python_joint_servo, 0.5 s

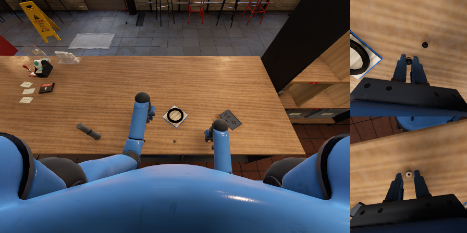R joints 2 -13 113 0 -100 -2, 350 -227 35, 0 0 -100, 0 100 0, 28. L joints -6 10 94 0 -105 6, 493 175 72, 0 1 -100, 0 100 1, 15. Torso joints 699. Base. Head 0 62. Camera 94 0 846, 47 0 -88, 0 -100 0
right.servo_j([0.043, -0.232, 1.972, 0.000, -1.745, -0.043])
right.gripper.move(0.028)
left.servo_j([-0.101, 0.176, 1.645, -0.004, -1.827, 0.099])
left.gripper.move(0.015)
torso.move(0.699)
base.move(0.000, 0.000, 0.000)
head.move(0.001, 1.083)

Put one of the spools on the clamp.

left.servo_j([-0.298, 0.392, 1.320, -0.001, -1.715, 0.298])
left.gripper.move(0.010)
head.move(0.002, 1.085)
